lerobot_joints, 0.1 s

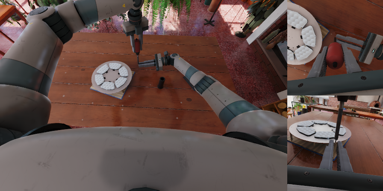R joints 48 14 -58 45 -46 68 -103, 675 55 94, -9 98 -16, 100 9 -1, 10. L joints 84 20 -83 83 -97 94 -88, 673 70 243, 0 0 -100, 49 -87 0, 36. Torso joints 767. Base. Camera 119 3 710, 43 2 -90, 5 -100 0
{"right_j1.pos": 48.2, "right_j2.pos": 13.8, "right_j3.pos": -58.0, "right_j4.pos": 45.2, "right_j5.pos": -45.9, "right_j6.pos": 67.8, "right_j7.pos": -103.1, "right_grip.pos": 8, "left_j1.pos": 84.1, "left_j2.pos": 19.7, "left_j3.pos": -83.0, "left_j4.pos": 83.0, "left_j5.pos": -96.5, "left_j6.pos": 94.2, "left_j7.pos": -87.9, "left_grip.pos": 28, "t1.pos": 766.9, "forward.pos": 0.0, "left.pos": 0.0, "turn_left.pos": 0.0}

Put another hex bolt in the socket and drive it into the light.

{"right_j1.pos": 48.6, "right_j2.pos": 18.1, "right_j3.pos": -60.1, "right_j4.pos": 51.0, "right_j5.pos": -46.3, "right_j6.pos": 66.1, "right_j7.pos": -93.2, "right_grip.pos": 8, "left_j1.pos": 84.9, "left_j2.pos": 21.2, "left_j3.pos": -82.5, "left_j4.pos": 84.8, "left_j5.pos": -95.7, "left_j6.pos": 95.1, "left_j7.pos": -87.6, "left_grip.pos": 0, "t1.pos": 767.0, "forward.pos": 0.0, "left.pos": 0.2, "turn_left.pos": 0.0}
